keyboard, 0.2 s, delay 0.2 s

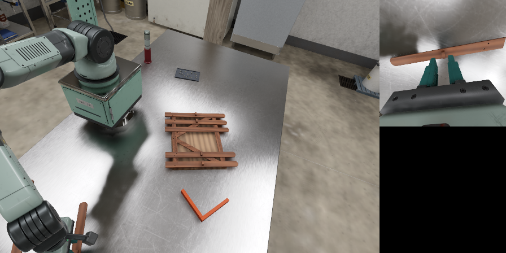R -257 713 126, 0 100 0, 16 0 -99, 26. Camera 773, 9 75 65, 99 -12 0

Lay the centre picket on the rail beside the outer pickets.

> f14 w1
